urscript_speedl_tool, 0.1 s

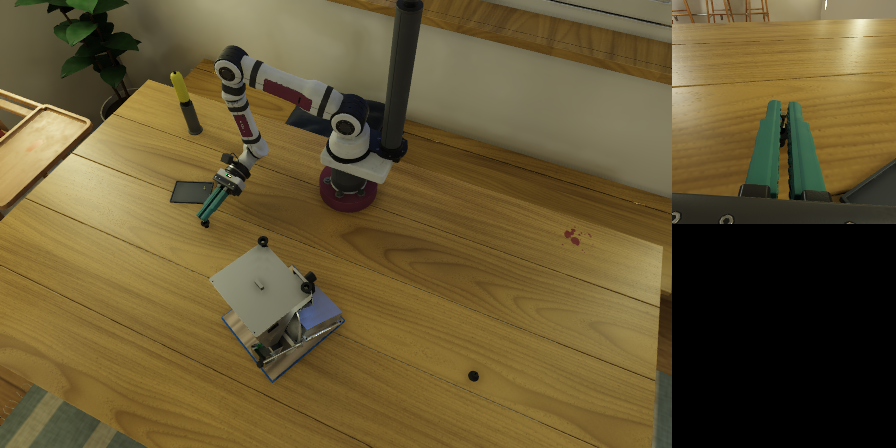R -370 1010 707, -55 22 -80, -81 7 58, 6. Camera 1054, 0 83 56, 100 1 0

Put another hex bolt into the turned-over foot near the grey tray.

speedl(in_tool([-0.023, -0.001, 0.011, 0.00, 0.03, 0.02]), a=5)
rq_move(255)
